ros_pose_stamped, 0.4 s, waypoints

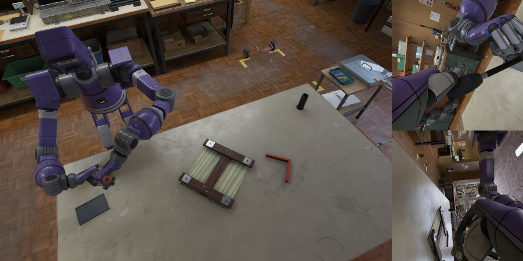R 546 -38 178, 45 67 -59, -64 70 31, 0, tips 17 41 106, 19 52 108, 7 44 64, -10 43 57. L 665 -17 278, 61 -12 -78, 3 99 -13, 0, tips 65 -96 79, 21 -30 72, 5 -26 64, -11 -25 57. Base. Camera 1136 202 1119, -58 19 -79, 37 93 -5
right_pose: {position: {x: 0.5458, y: -0.0377, z: 0.1781}, orientation: {x: -0.256, y: 0.855, z: 0.287, w: 0.348}}
right_gripper: {position: 0.0000}
right_thumb: {thumb_x: 0.0172, thumb_y: 0.0407, thumb_z: 0.1061}
right_index: {index_x: 0.0192, index_y: 0.0522, index_z: 0.1078}
right_middle: {middle_x: 0.0068, middle_y: 0.0444, middle_z: 0.0642}
right_ring: {ring_x: -0.0100, ring_y: 0.0428, ring_z: 0.0571}
left_pose: {position: {x: 0.6647, y: -0.0168, z: 0.2782}, orientation: {x: -0.007, y: 0.944, z: -0.065, w: 0.325}}
left_gripper: {position: 0.0000}
left_thumb: {thumb_x: 0.0647, thumb_y: -0.0958, thumb_z: 0.0790}
left_index: {index_x: 0.0214, index_y: -0.0297, index_z: 0.0718}
left_middle: {middle_x: 0.0053, middle_y: -0.0256, middle_z: 0.0643}
left_ring: {ring_x: -0.0111, ring_y: -0.0252, ring_z: 0.0568}
base: {forward: 0.0000, left: 0.0000, turn_left: 0.000}

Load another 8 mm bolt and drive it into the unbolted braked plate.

right_pose: {position: {x: 0.5451, y: -0.0368, z: 0.1789}, orientation: {x: -0.273, y: 0.845, z: 0.314, w: 0.337}}
right_thumb: {thumb_x: 0.0172, thumb_y: 0.0432, thumb_z: 0.1048}
right_index: {index_x: 0.0199, index_y: 0.0490, index_z: 0.1059}
right_middle: {middle_x: 0.0068, middle_y: 0.0445, middle_z: 0.0642}
right_ring: {ring_x: -0.0100, ring_y: 0.0424, ring_z: 0.0564}
left_pose: {position: {x: 0.6640, y: -0.0211, z: 0.2796}, orientation: {x: 0.019, y: 0.940, z: -0.096, w: 0.327}}
left_thumb: {thumb_x: 0.0643, thumb_y: -0.0963, thumb_z: 0.0798}
left_index: {index_x: 0.0214, index_y: -0.0296, index_z: 0.0686}
left_middle: {middle_x: 0.0057, middle_y: -0.0289, middle_z: 0.0606}
left_ring: {ring_x: -0.0116, ring_y: -0.0274, ring_z: 0.0531}
base: {forward: -0.0001, left: 0.0001, turn_left: 0.000}
